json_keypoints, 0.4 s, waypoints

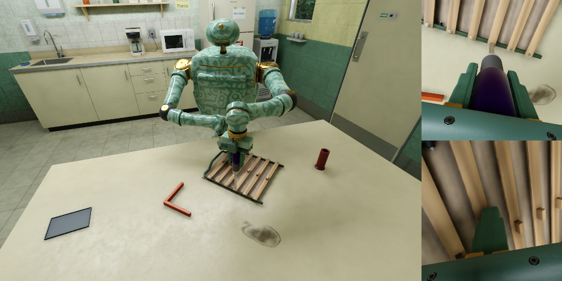R 427 143 35, 16 48 -86, 28 82 51, 0. L 620 171 173, 0 1 -100, 26 97 1, 36. Base. Camera 1240 259 692, -80 -24 -55, -27 96 -3
{"right": {"points": [407.0, 86.0, 138.2, 423.8, 135.3, 29.6, 429.3, 151.6, 39.7]}, "left": {"points": [619.4, 169.2, 293.0, 627.1, 197.7, 173.4, 612.8, 143.5, 172.7]}, "base": [0.0, 0.0, 0.000]}

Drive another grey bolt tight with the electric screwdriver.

{"right": {"points": [407.3, 87.2, 132.3, 423.4, 135.6, 23.2, 429.0, 152.0, 33.2]}, "left": {"points": [621.3, 170.6, 289.1, 619.9, 194.7, 169.3, 621.8, 148.9, 168.8]}, "base": [-0.1, 0.2, 0.000]}
